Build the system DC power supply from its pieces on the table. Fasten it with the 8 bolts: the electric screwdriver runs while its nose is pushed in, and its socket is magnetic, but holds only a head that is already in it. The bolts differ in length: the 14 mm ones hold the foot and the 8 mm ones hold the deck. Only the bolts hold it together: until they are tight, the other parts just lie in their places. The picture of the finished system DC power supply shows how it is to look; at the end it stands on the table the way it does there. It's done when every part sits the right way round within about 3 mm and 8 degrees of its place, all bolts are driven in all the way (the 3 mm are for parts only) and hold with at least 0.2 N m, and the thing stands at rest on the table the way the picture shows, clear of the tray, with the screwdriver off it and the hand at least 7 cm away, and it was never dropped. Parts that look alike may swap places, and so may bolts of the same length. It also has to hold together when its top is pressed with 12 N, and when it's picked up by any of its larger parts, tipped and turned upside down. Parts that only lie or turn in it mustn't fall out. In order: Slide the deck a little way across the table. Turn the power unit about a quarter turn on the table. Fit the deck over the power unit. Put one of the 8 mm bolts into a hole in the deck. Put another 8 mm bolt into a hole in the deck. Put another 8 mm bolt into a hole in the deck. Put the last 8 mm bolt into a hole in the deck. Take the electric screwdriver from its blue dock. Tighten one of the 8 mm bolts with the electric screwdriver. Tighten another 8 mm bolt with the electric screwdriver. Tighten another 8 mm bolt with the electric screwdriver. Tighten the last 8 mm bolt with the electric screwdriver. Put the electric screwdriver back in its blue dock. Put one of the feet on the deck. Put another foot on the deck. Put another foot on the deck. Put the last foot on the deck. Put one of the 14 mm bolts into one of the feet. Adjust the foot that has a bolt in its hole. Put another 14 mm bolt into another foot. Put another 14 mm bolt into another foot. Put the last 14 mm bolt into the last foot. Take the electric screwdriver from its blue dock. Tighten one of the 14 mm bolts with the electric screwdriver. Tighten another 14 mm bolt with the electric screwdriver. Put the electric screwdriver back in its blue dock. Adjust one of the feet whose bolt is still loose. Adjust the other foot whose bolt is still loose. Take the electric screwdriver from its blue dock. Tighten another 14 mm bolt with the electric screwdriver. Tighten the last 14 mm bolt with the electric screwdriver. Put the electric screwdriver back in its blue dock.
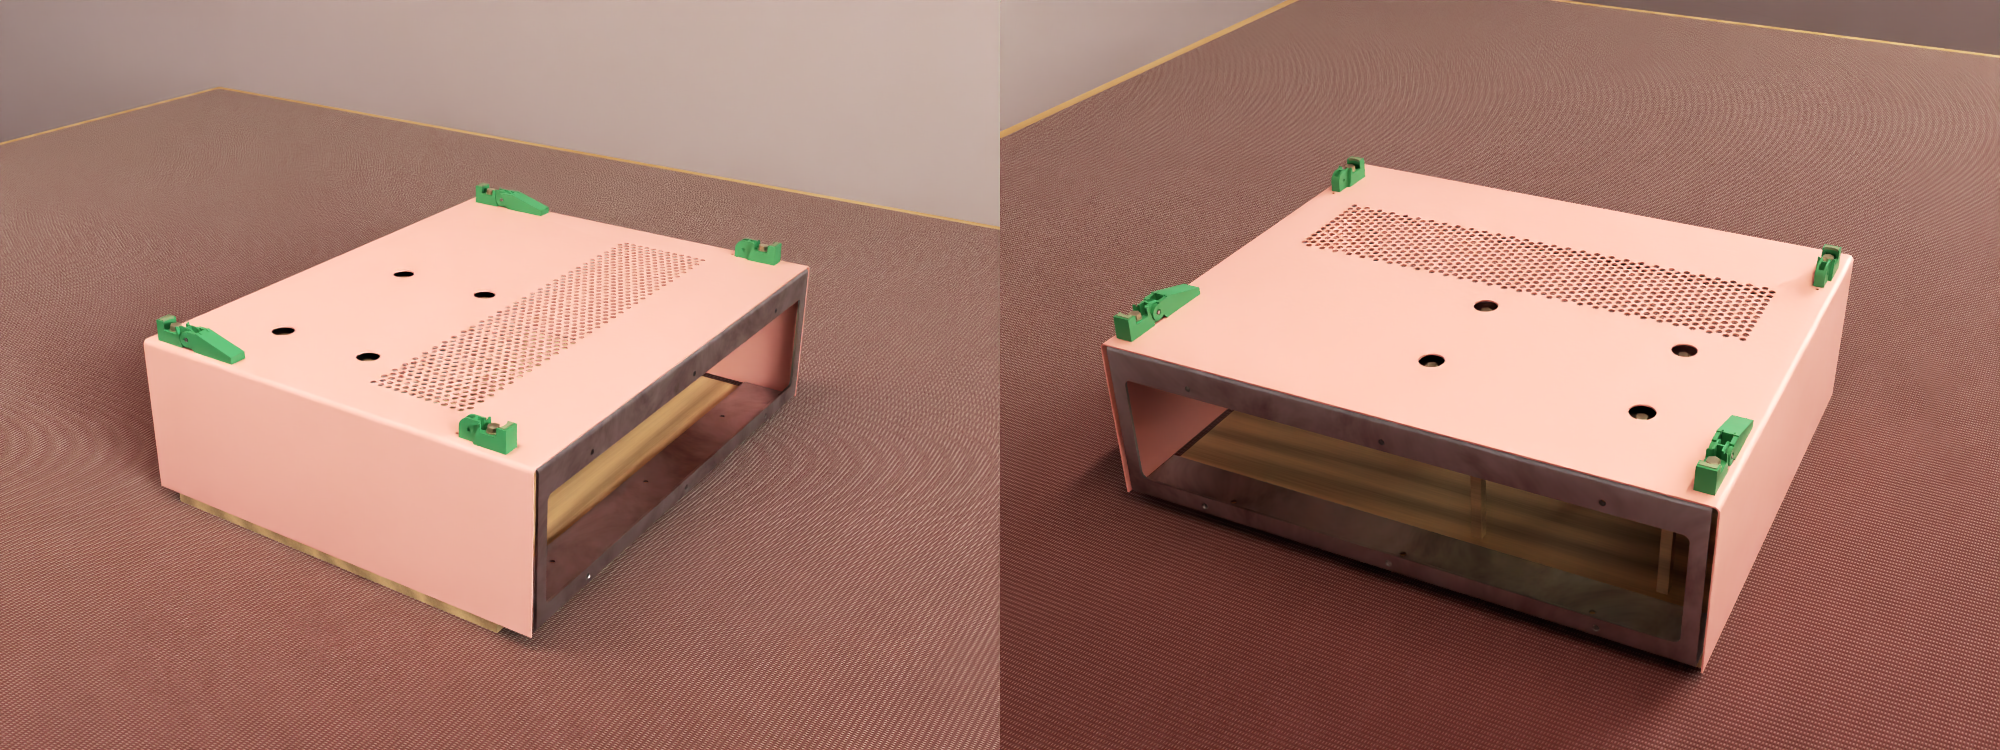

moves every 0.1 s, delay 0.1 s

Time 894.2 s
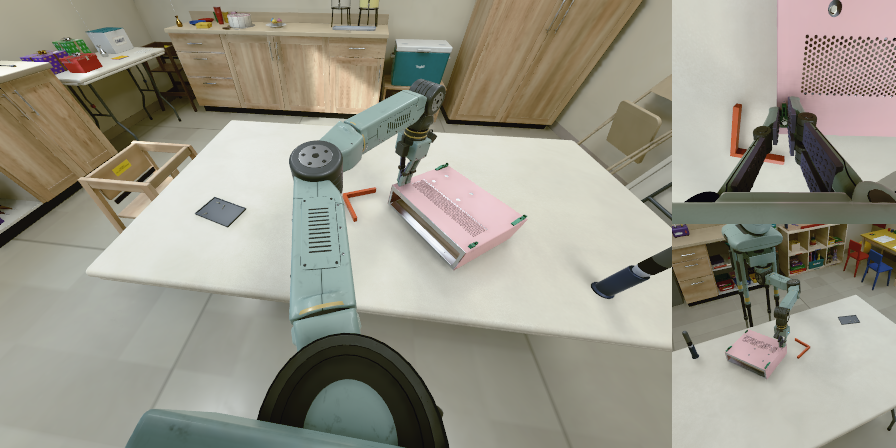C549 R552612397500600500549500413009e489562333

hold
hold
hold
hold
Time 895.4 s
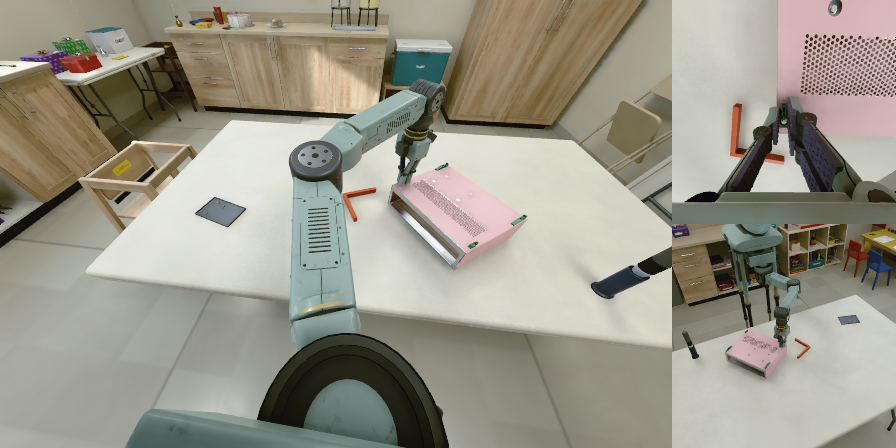C549 R552612397500600500549500413009e489562333

hold
hold
hold
R501500499
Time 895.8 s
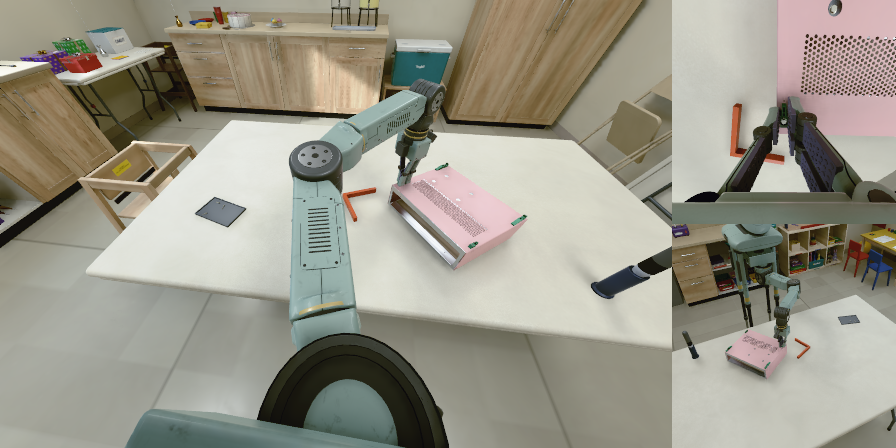C549 R552612397500600500549500413009e489562333

hold
hold
hold
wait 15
R501500499500501500509
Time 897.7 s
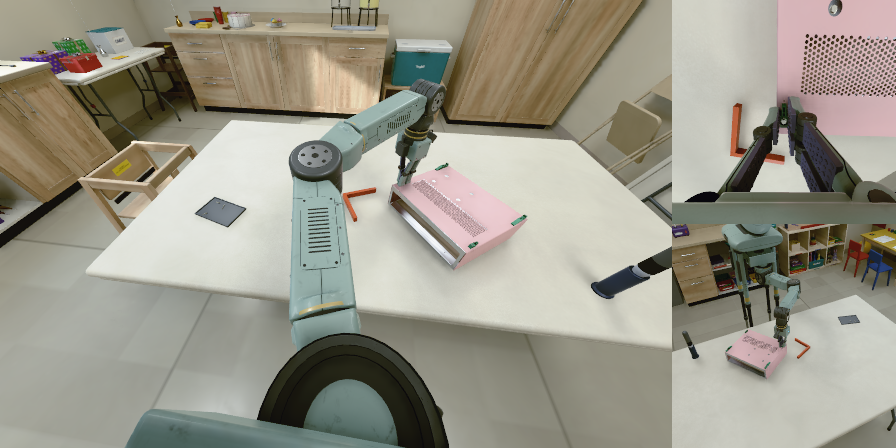C549 R552612397500600500549500413009e489562333

hold
hold
hold
R500500500500500500504
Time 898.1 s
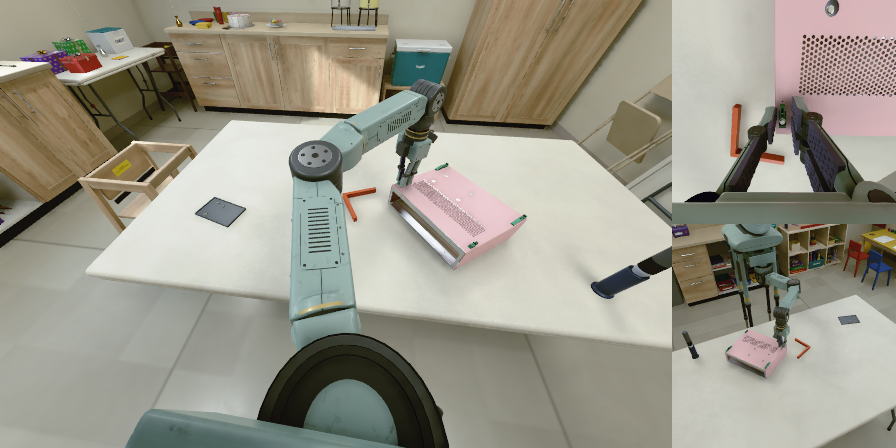C549 R553612396500600500548500413018e489562333

R500495500
R500490500500500500504
R500488500
R500490500
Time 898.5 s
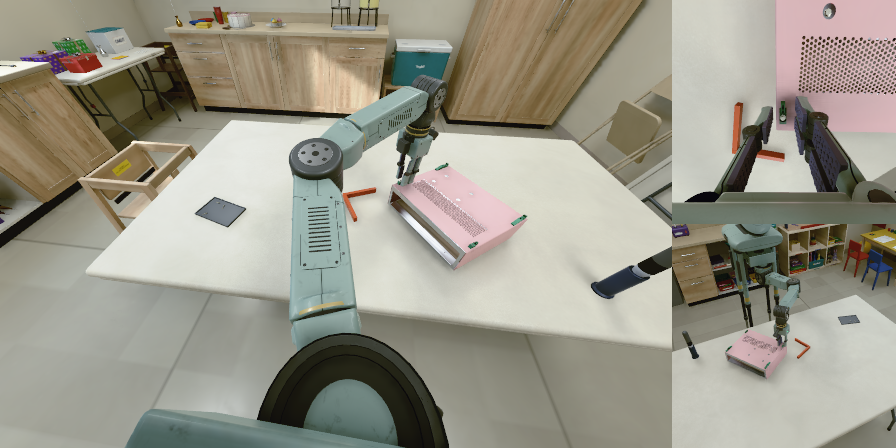C549 R553609396500600500548500413026e490560333

R500494500
hold
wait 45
R500499500
R501495500
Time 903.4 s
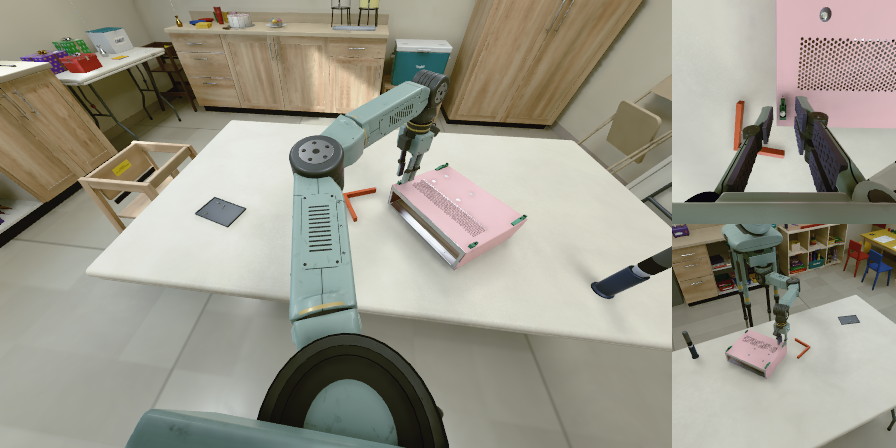C549 R553607396500600500548500413026e490560333

R501491500
R500487500
R499486501
R499488501
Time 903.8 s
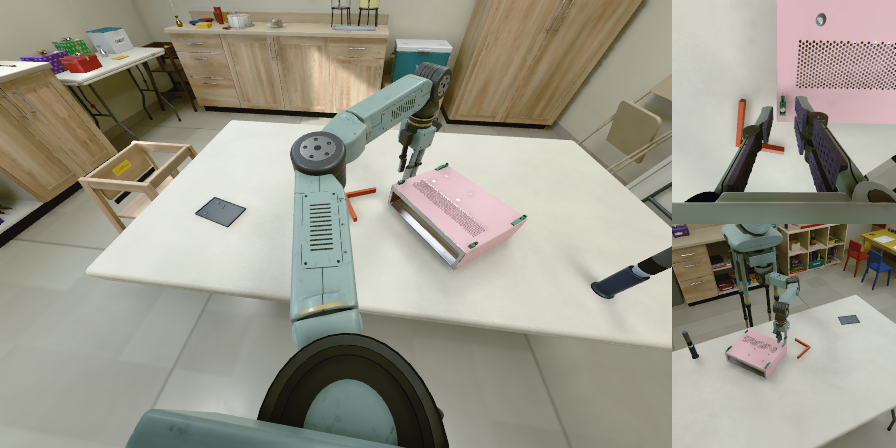C549 R553602396500600500548500412026e491557333

R500492500
R500496500
R500499500
hold
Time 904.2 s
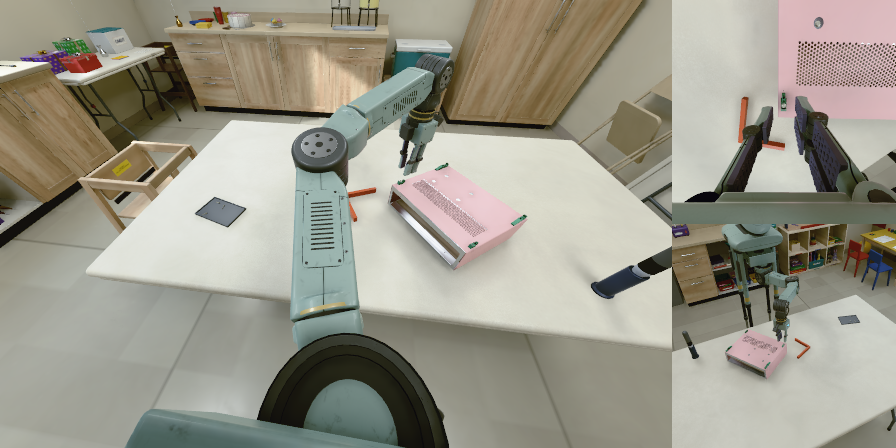C549 R553600396500600500548500413026e492556332

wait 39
B503499500
B514495500
B529489500
B542485500
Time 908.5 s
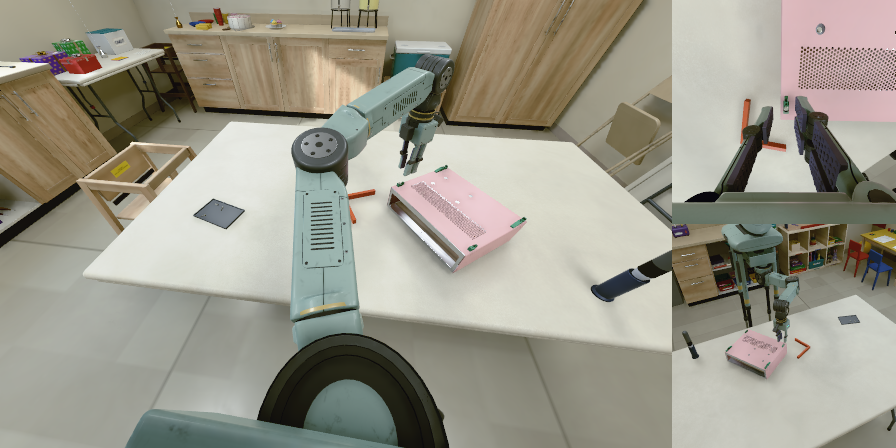C549 R553599397500600500548500413026e492556333

B546483500
B544484501
B535487501
B522492500
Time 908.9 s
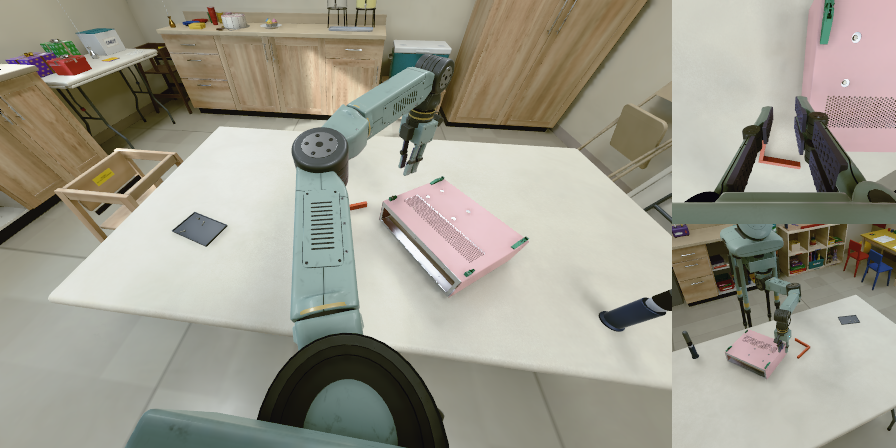C549 R553600396500600500548500413026e491556332

hold
hold
hold
hold
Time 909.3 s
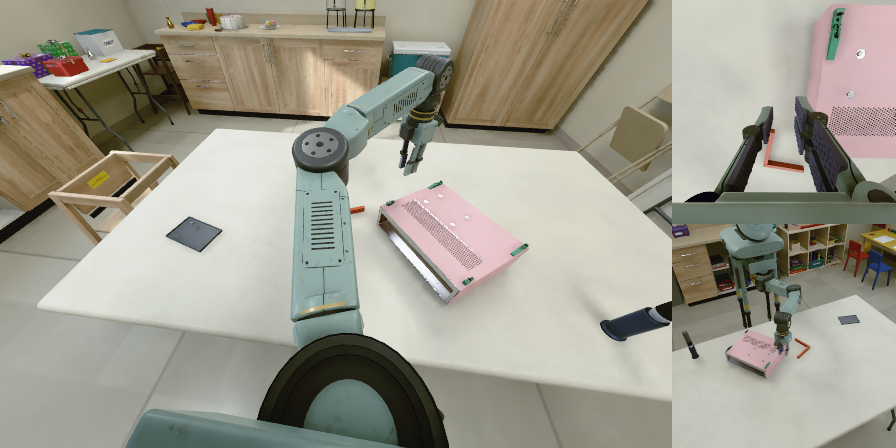C549 R553600397500600500548500413026e492556333

hold
hold
hold
hold
hold
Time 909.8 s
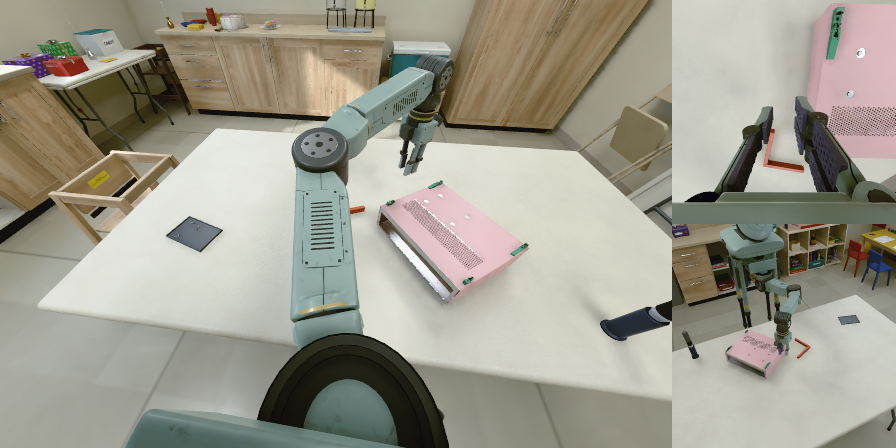C549 R553600396500600500548500413026e492556332

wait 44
R497499499500498500500
R491496498500494500500
R482493497500488500500
R472493496500482500500
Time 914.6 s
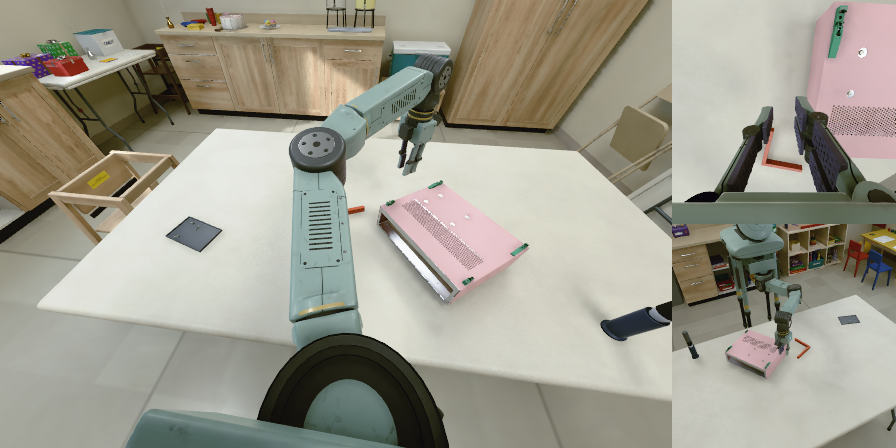C549 R550599396500600500554500416026e487555332

R464496495500478500500
R457498494500474500500
R453499493499472500500
R451499492499471500500
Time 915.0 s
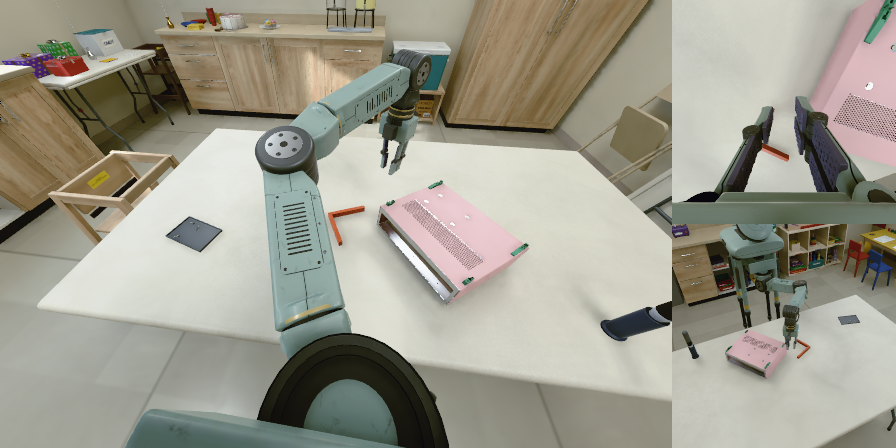C549 R533597393500600501580501440026e471554327

R451500492500470500500
R453501492500471500500
R454501491499472500504
R453500490499471500500
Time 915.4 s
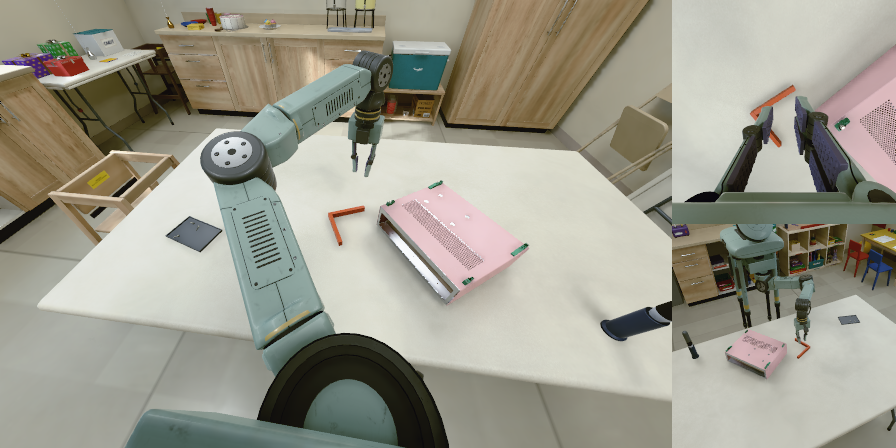C549 R512597390500600500598500481026e454552319

R452500491499471500500
R451500492499471500496
R451501491499471500500
R452500490500471500500
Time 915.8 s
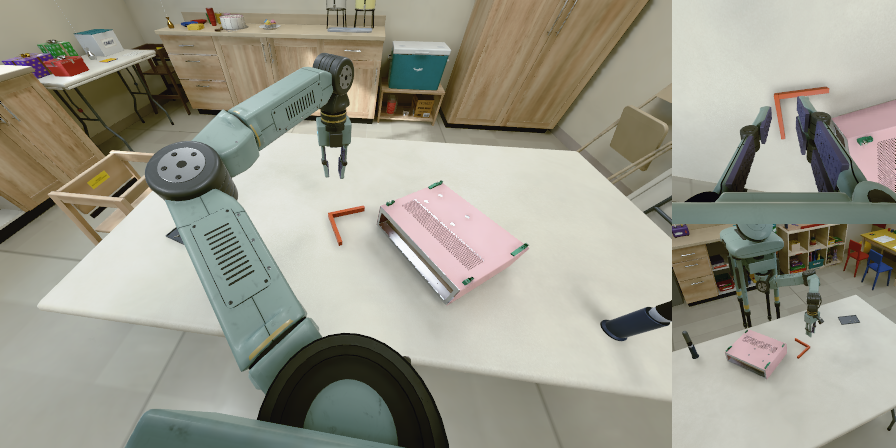C549 R491597385500600500597500526028e442551309

R453499490500471500500
R453499492500471500500e481500479
R452500493499471501500
R452500493499471500500
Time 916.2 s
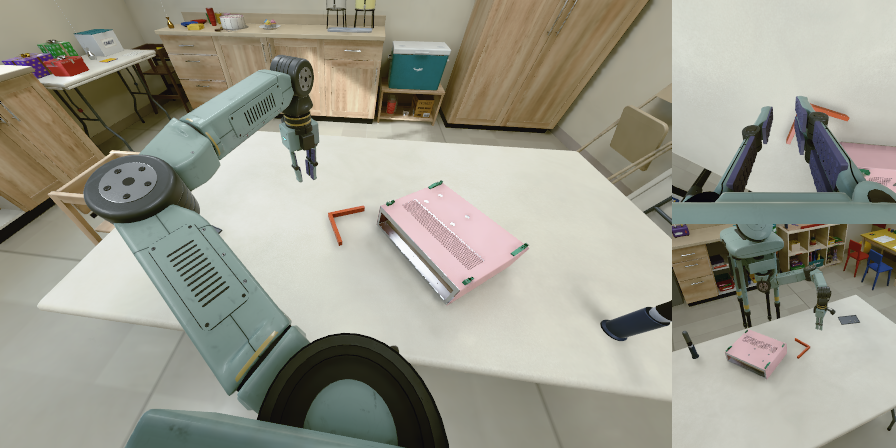C549 R470597381501600500576499565027e433550299

R453499492500471500505
R452500491500471500500
R452501492500471501500
R453501493500472501497
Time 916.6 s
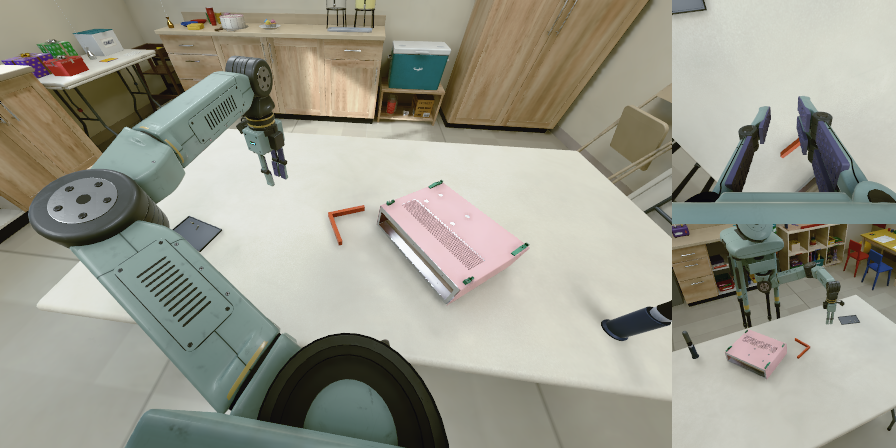C549 R448597378501600500540500592032e427549290

R453500493500471500500
R453500493500471500500
R453500492500471501500
R454500491500472501500
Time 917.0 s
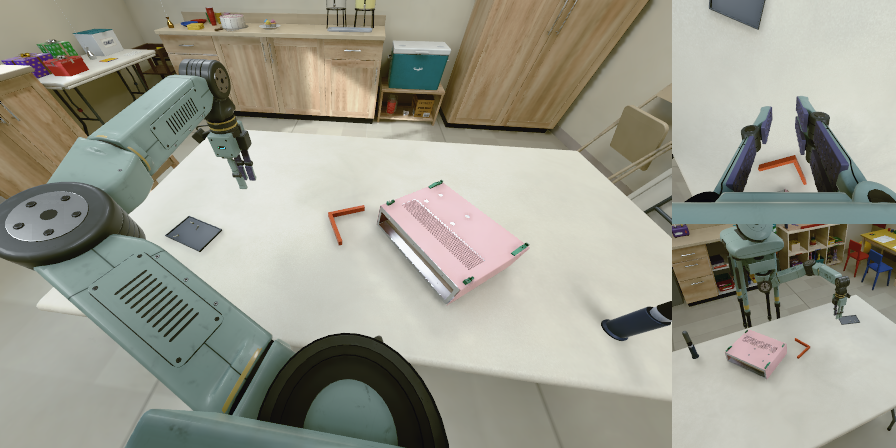C549 R428597375501600500497500600029e424549285

R452501491500471500500
R455503492500471500500
R458509492500471501504
R462516493500471501500
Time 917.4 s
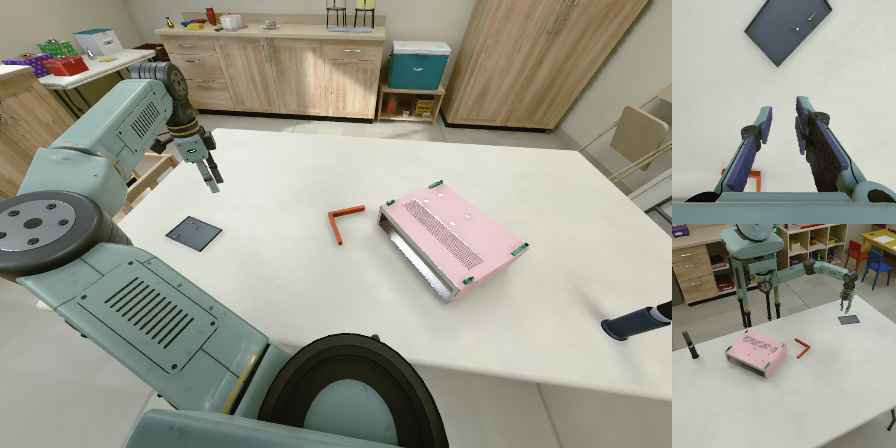C549 R407598371501600500453500588029e422550282

R466524494500470500500
R471532495500470500496
R476537496500471501500
R479542496500471501500
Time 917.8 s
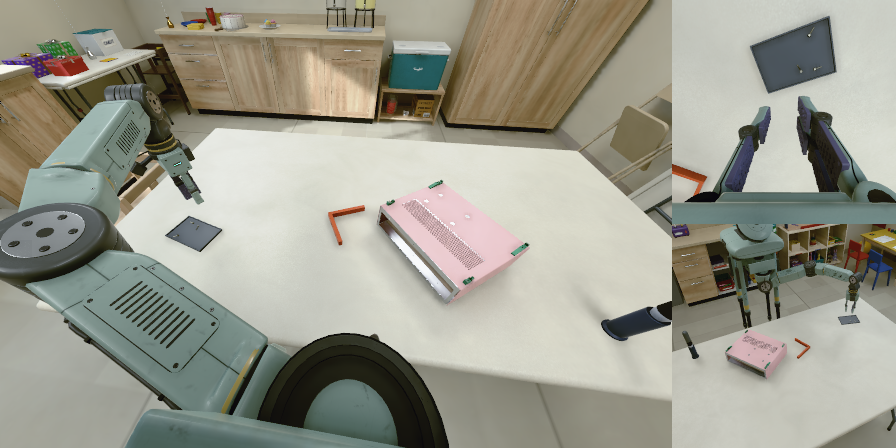C549 R393610368501600500419501558029e421556282

R482540497500473501500
R484535498500477500500
R488526498500483500500
R491518498501488501500
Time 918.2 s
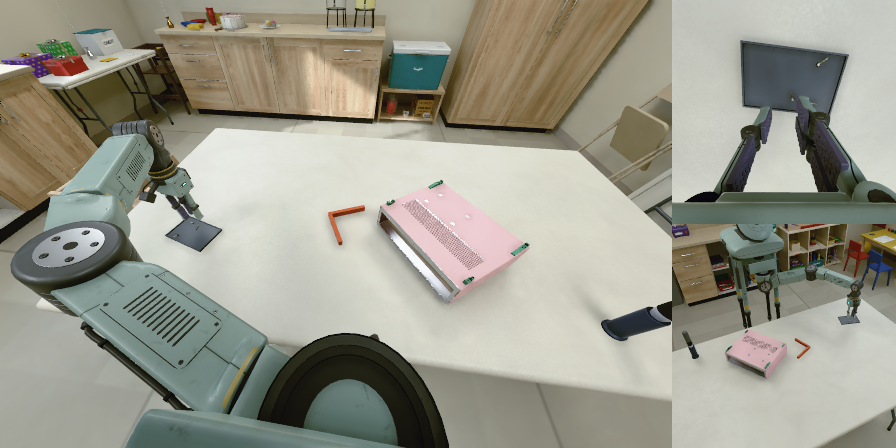C549 R385626367501600500403501523029e420564284

R495510499501493501500
hold
hold
hold
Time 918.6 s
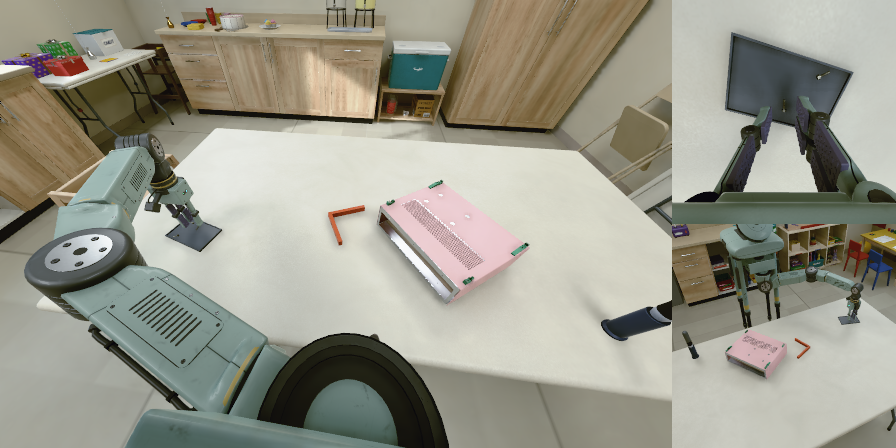C549 R383630366500600500401500514029e419565283

hold
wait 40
R500500500500500500491
R499503499
R499507498500500500482
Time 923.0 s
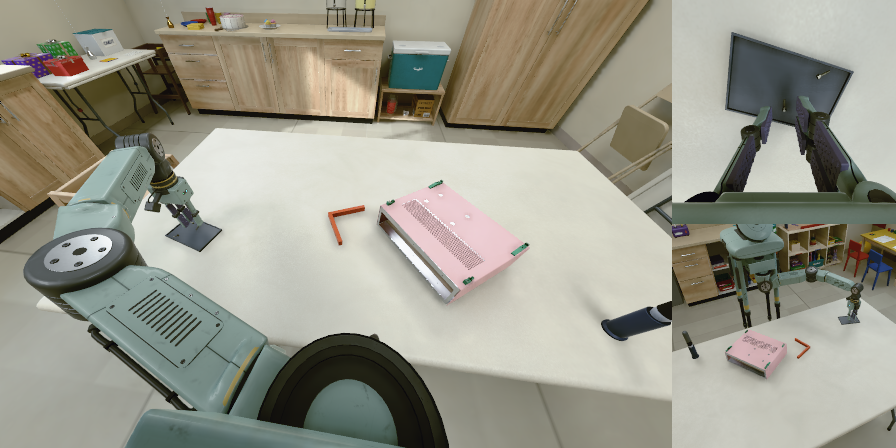C549 R383631366500600501401500515022e419565283

R499510498
R500511499
R500511500
R500509500
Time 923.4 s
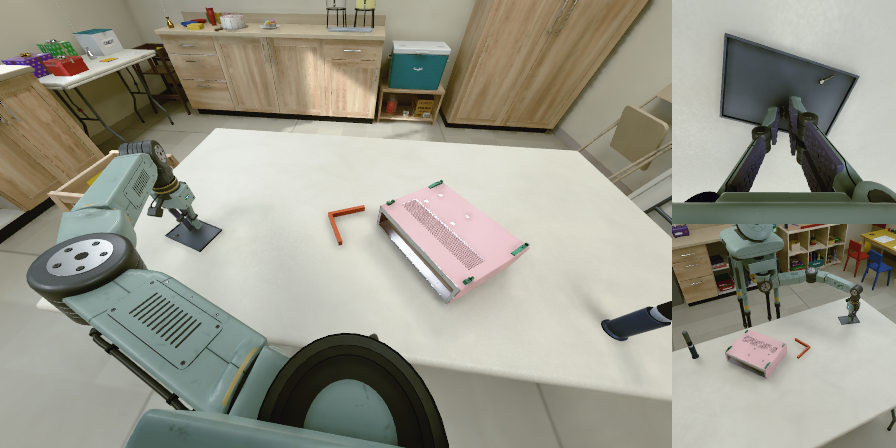C549 R383635365500600500401500515011e419568282

R500505500
hold
R500502499499501500496
hold
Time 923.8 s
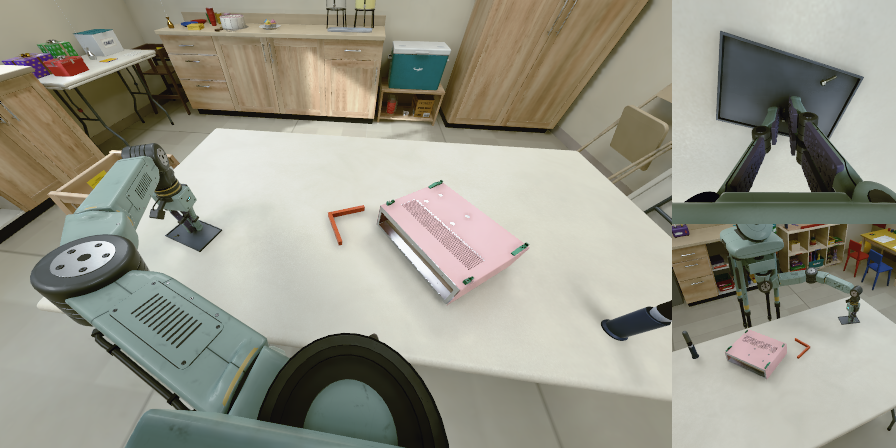C549 R383636366500600500401500515011e419568283

R500502499500500500500
R500502500
R500499500500500500497
hold
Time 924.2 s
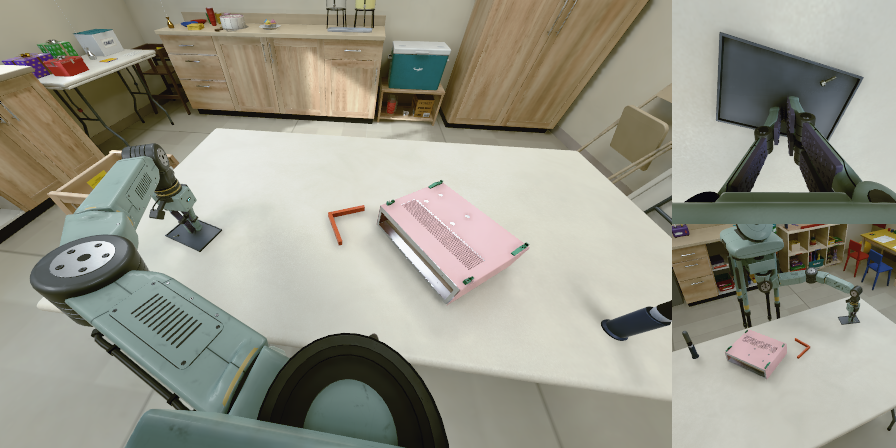C549 R383636365500600500401500515006e419568282

hold
R500502500
hold
hold
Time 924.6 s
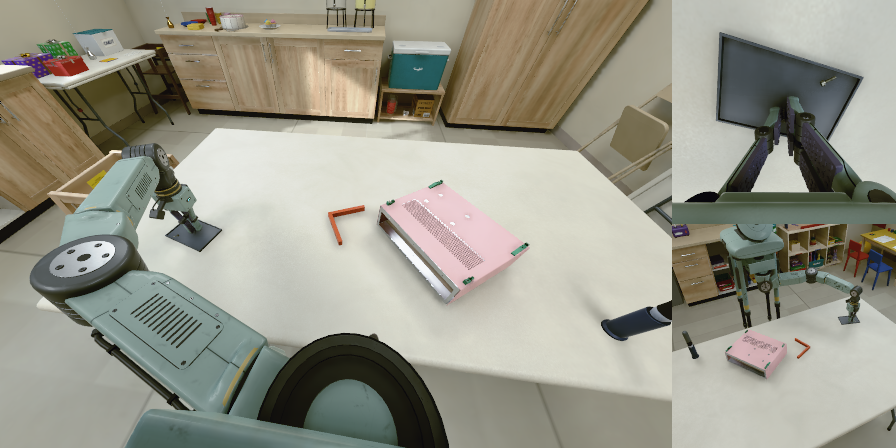C549 R383636365500600500401500515006e419568282

R500502500
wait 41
R500501500
R500495500
R500486500
R500474500
R501465501
R501457500
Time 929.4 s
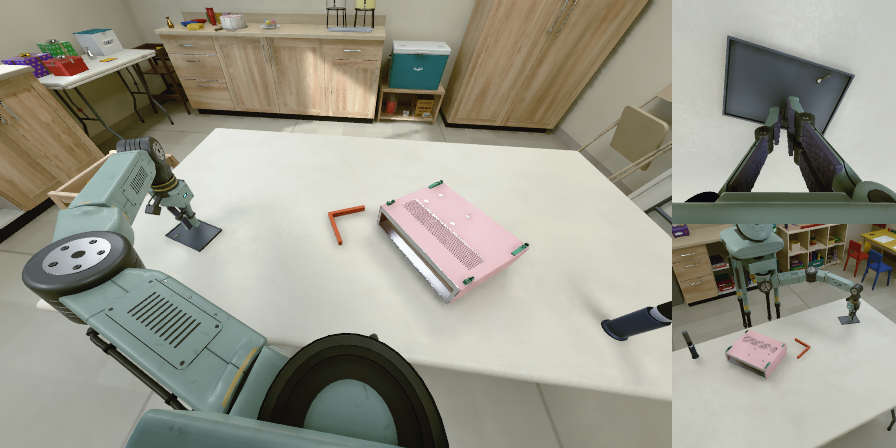C549 R383628365500600500401500515006e419563282

R500453499
R500449499
R501451499
R500457500
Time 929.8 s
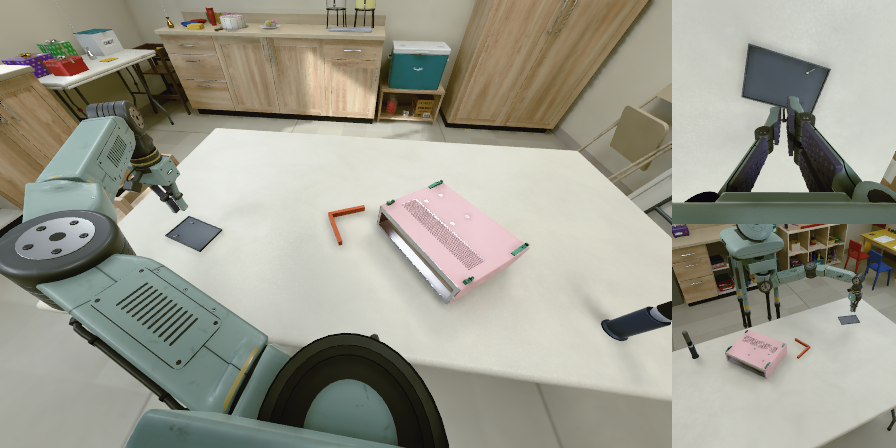C549 R383607365500600501401500515006e422553284

R499465501
R500475501
R500482500
R500491500
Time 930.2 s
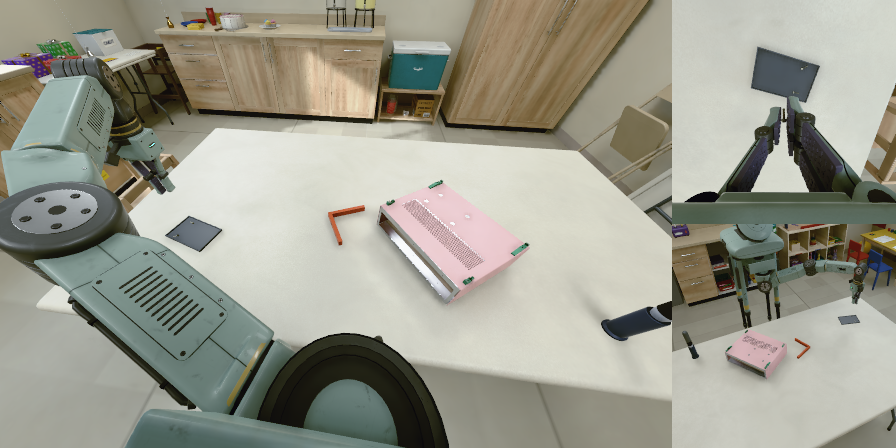C549 R383593365500600501401500515006e425548287

hold
hold
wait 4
R500501501500501500500
R503501502500503500500
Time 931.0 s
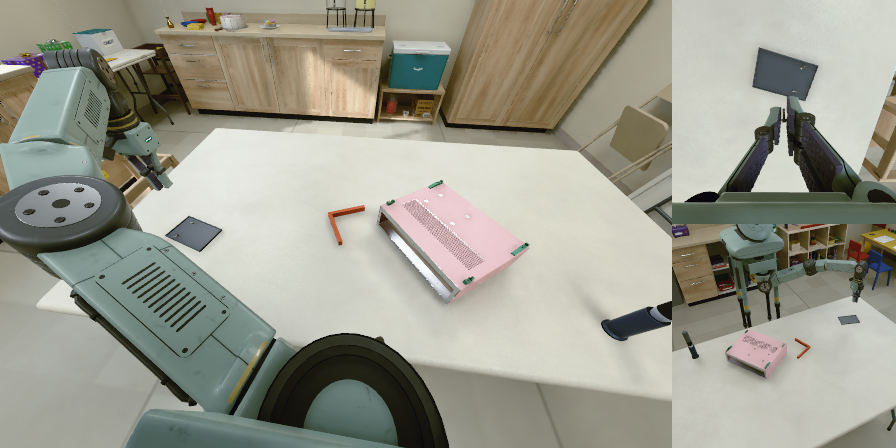C549 R383591365500600500401500515006e426548288

R506501505500507500500
R509501508500511500500
R513503512500514500500
R517504514500518500500
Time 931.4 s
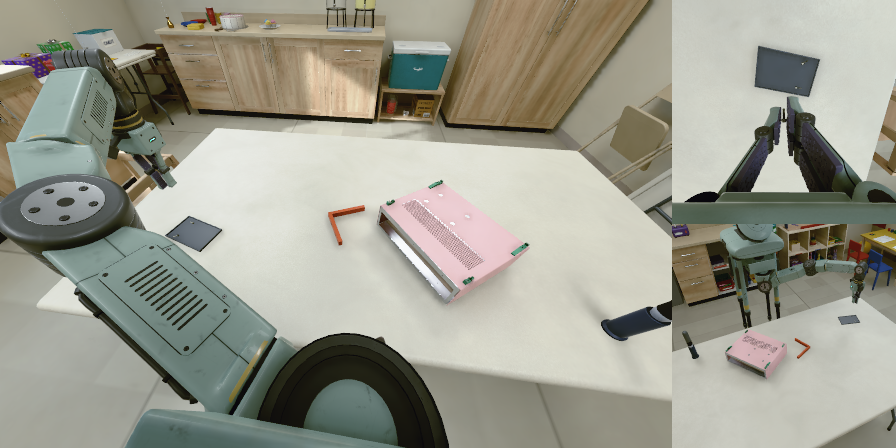C549 R386592368500600500404500528006e427548289

R520504516500522500500
R523504518500525500500
R527506520500528500500
R532507522500533500500e508499512
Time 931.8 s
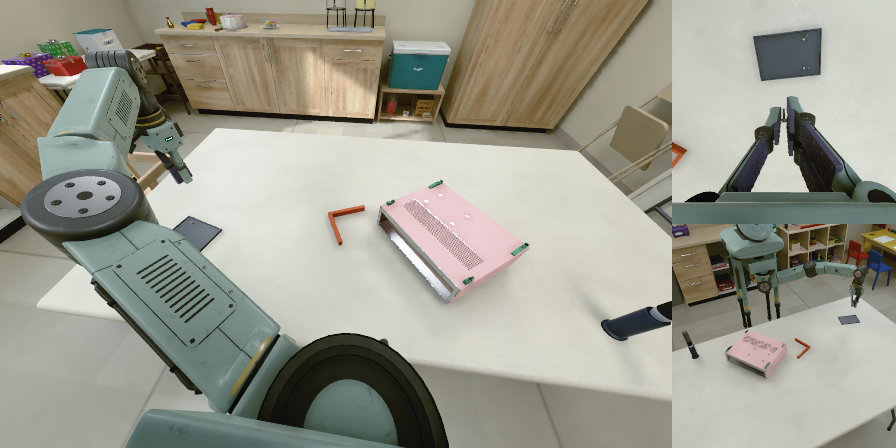C549 R396594376500600500420500560006e429549294

R535507522500535500500
R539507522500538500500
R542510521500541500500e509499512
R545511521500543500500
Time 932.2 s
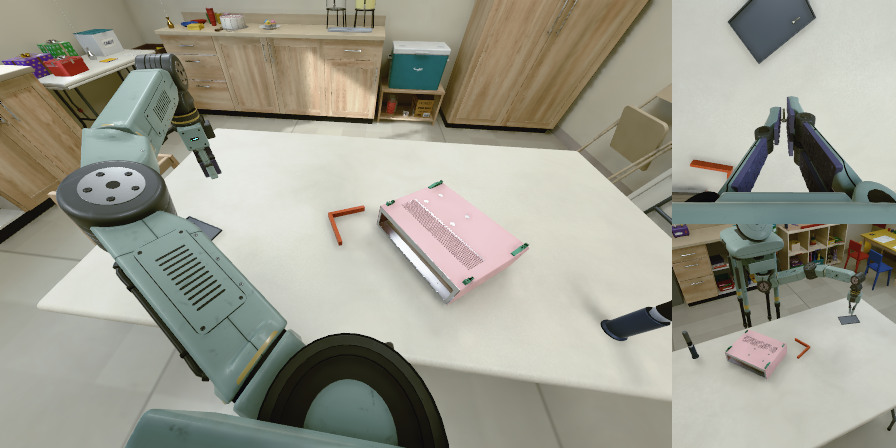C549 R412597385500600500464500593006e433549299

R548511520500545500500e511499512
R550512518500546499500
R552512515500547499500e511498511
R554513513501549500500
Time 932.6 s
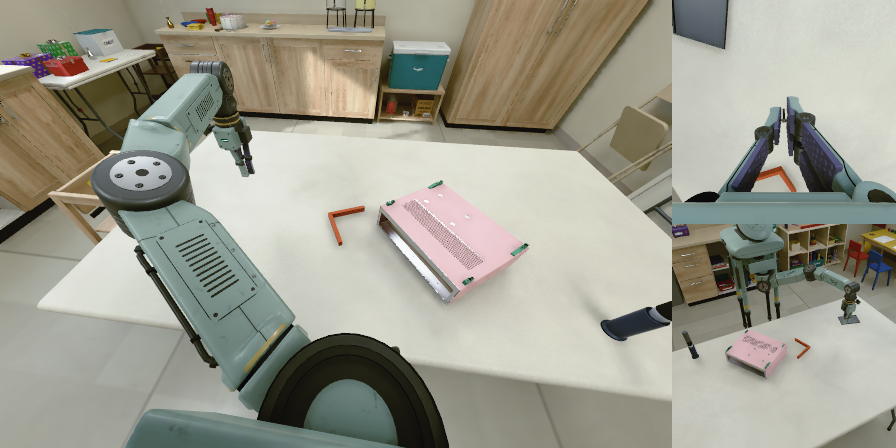C549 R433603394500600499532500595006e438549305

R555513510501549500500e511498510
R554515507500548500500e512498510
R553515504500547500500e512498510
R553514501500547499500e511498509
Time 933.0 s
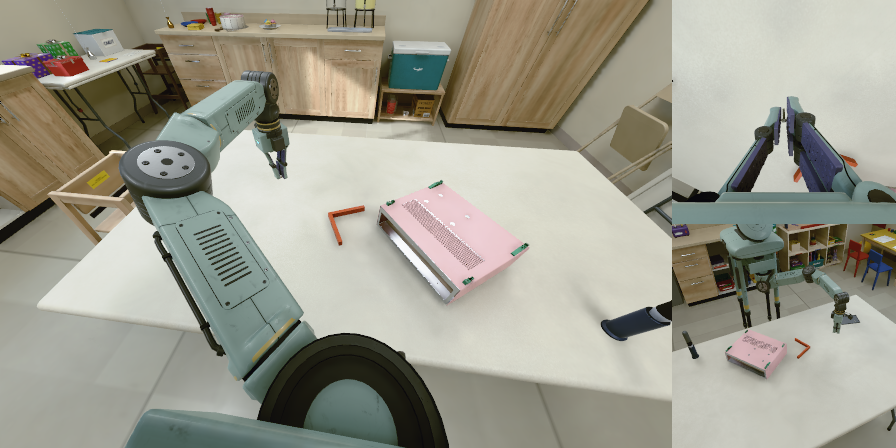C549 R458609398499600500588501547006e443548309

R551514497500546499500e511498509
R551514495500546500500e511497508
R548514493500543500500e511498508
R544513491500540499500e510498507
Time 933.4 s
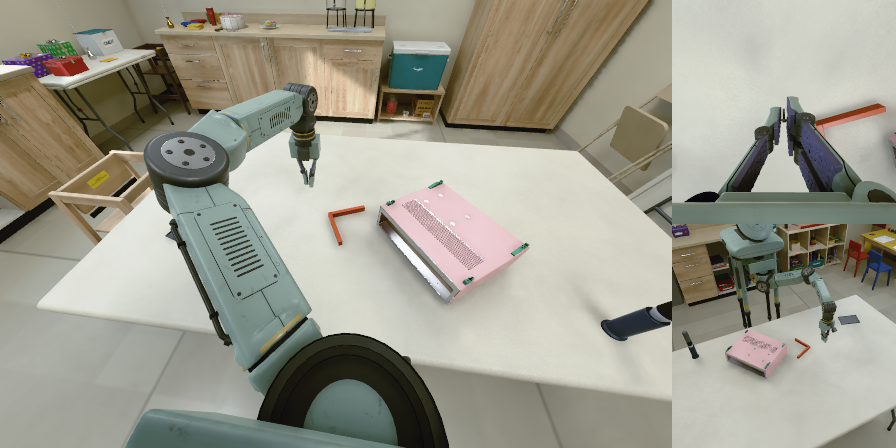C549 R480616396499600500598501478006e449547313

R541513490500538499500e510498506
R538512489500536499500e510497506
R534511488500533500500
R530510489500530500500e508498505
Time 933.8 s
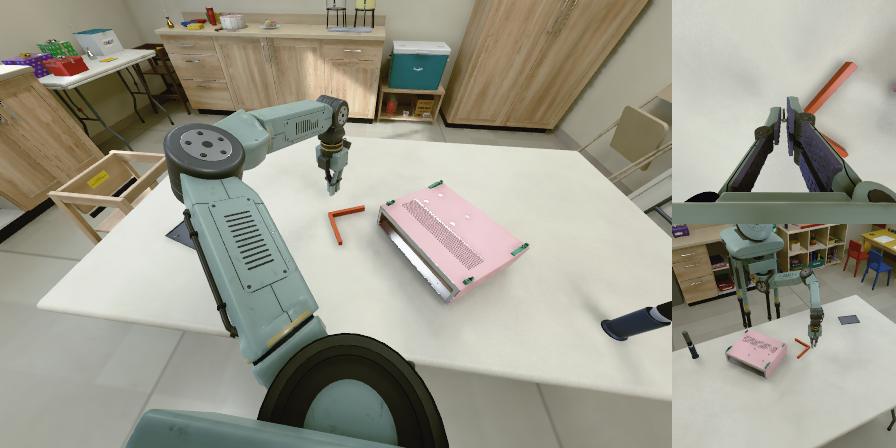C549 R498621392500600500570500429006e453546316

R525509490500525499500
R521507490500521499500e506498503
R518506491500517500500
R514504493500513500500
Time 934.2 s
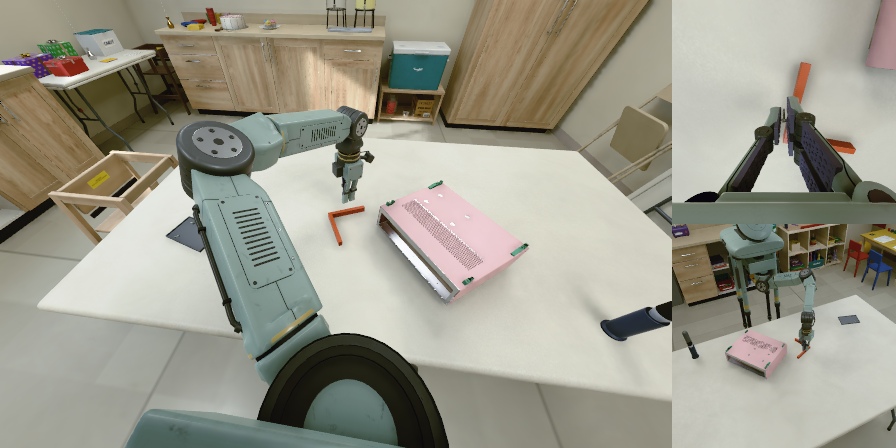C549 R509625387500600500539500408006e456545317

R508503496500509500500e503499502
R504501498500505500500
R501500499
hold
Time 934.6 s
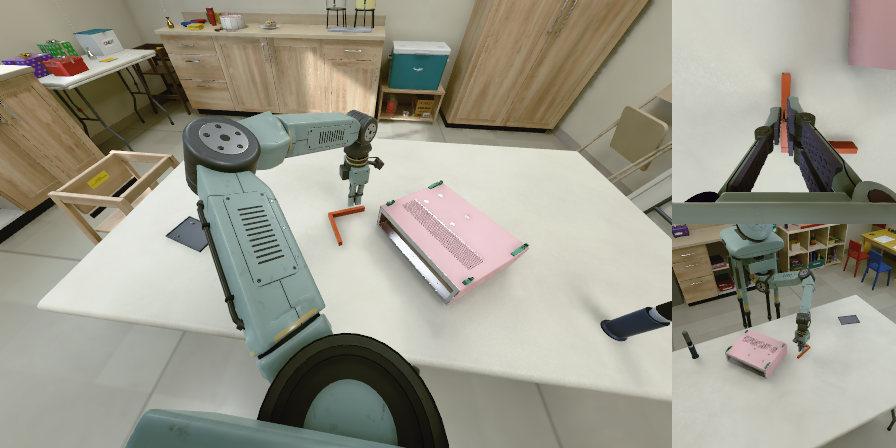C549 R512626386500600500528500404006e456545317

hold
R500500500
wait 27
R500501500
R500505499500501500500
R500509497
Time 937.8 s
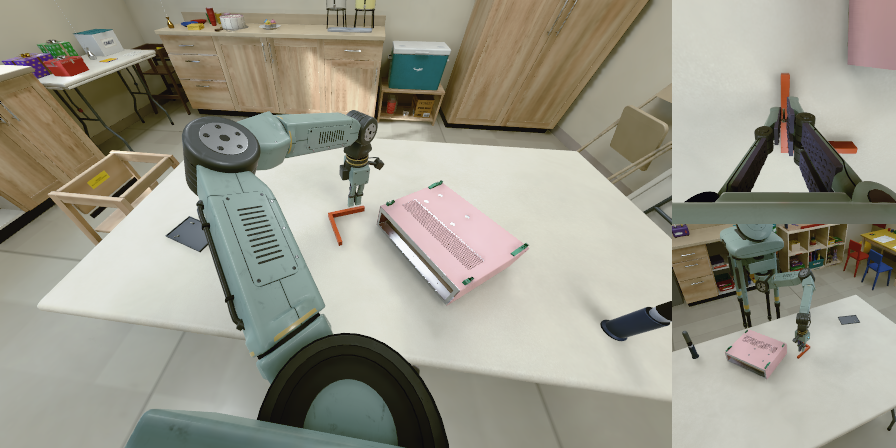C549 R512626386500600500528500404006e456546318

R500512497500501500500
R500513498500502500500
R500511499
R500507499
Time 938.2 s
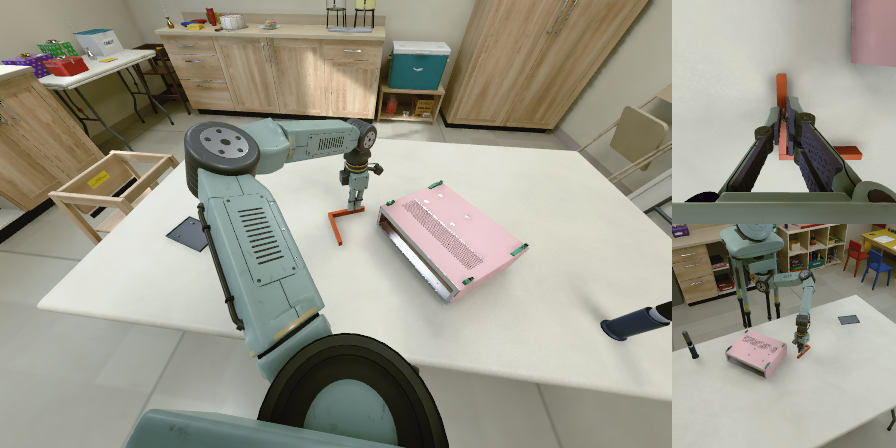C549 R512632385500600500526500403006e456548318

hold
R500503500499500500508
hold
hold
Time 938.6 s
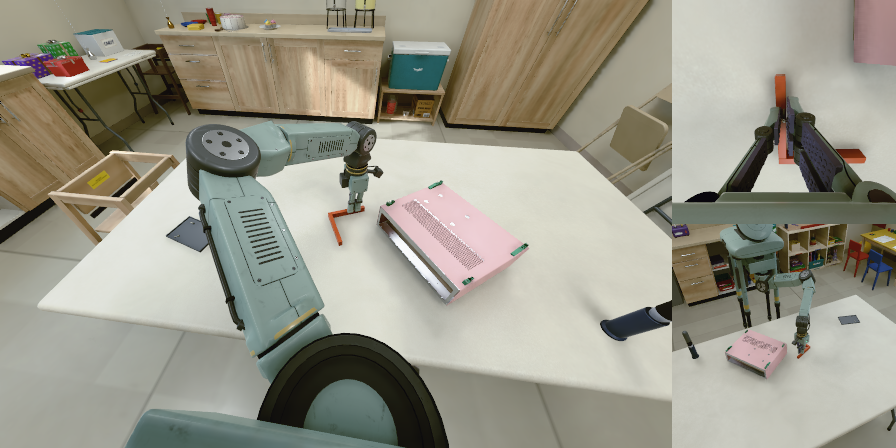C549 R512632385500600500526500403007e456548318

hold
hold
hold
hold
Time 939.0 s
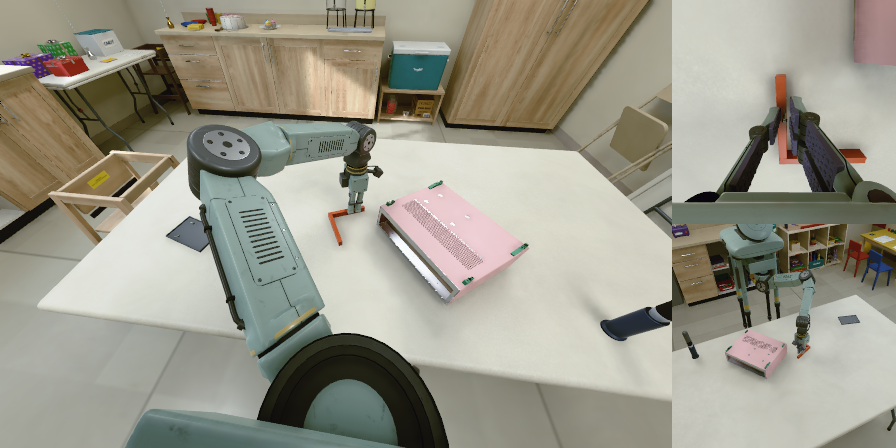C549 R512632385500600500526500403013e456548318

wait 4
R500501499500500499500
R500496499501500497500
R499492499502499493500
R498492499504499484500
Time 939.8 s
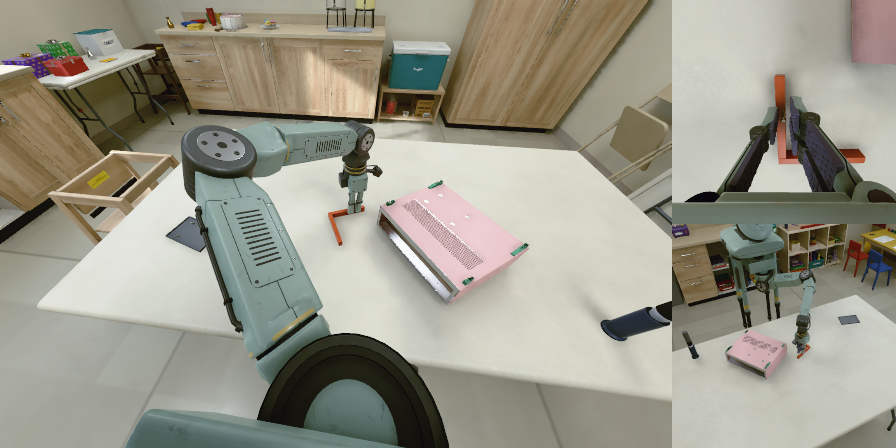C549 R512631384505600502526500404014e452548316

R496497498506499476500
R494499499507499472500
R494499499508499470500
R494500498509500470500
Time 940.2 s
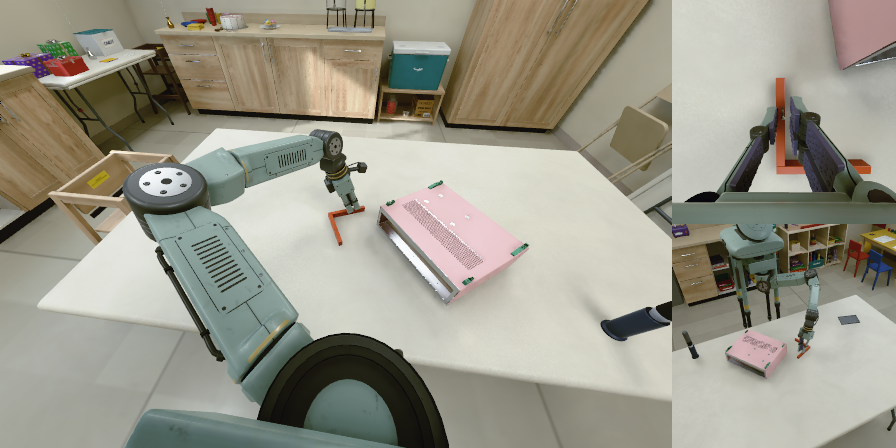C549 R510630384543590512528499404014e433561303

R494501498509500470500
R494502498509499469500
R494503499509499469500
R494505499509500470500
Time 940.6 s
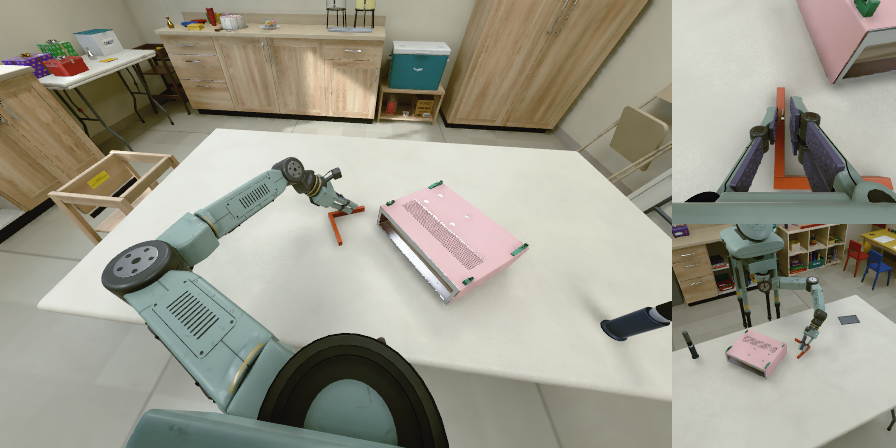C549 R507630383577559523529500404014e422591287

R494505499508501472500
R496504499506501478500
R498503499504500485500
R499501499502500492500
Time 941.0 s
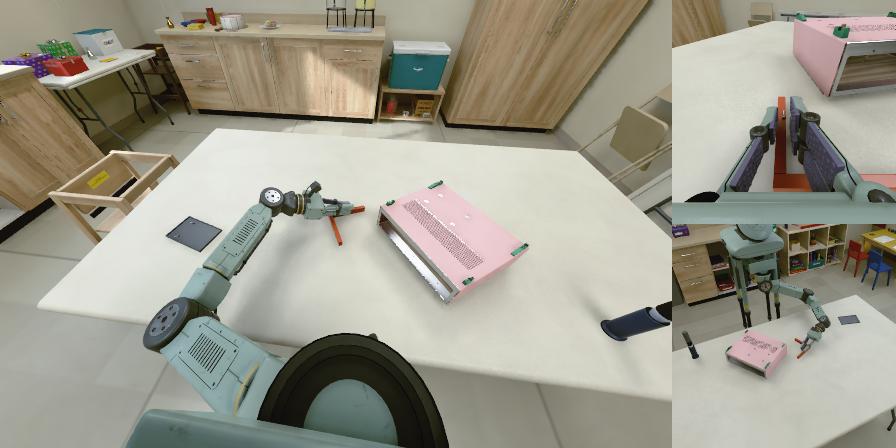C549 R506632382592528527528500404014e427616278

hold
hold
hold
hold
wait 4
